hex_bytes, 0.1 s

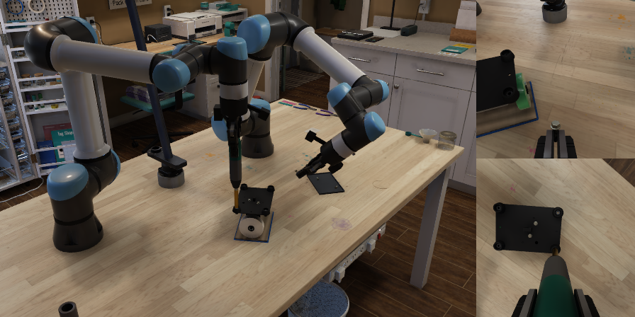R -19 540 1158, 0 100 0, -10 0 -99, 35. L 199 703 1303, -66 69 28, 43 4 90, 3. Camera 855, -1 45 89, 100 2 0

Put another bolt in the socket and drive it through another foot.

8007FF800800800800B5084F7397EE8228DC7E4FFF
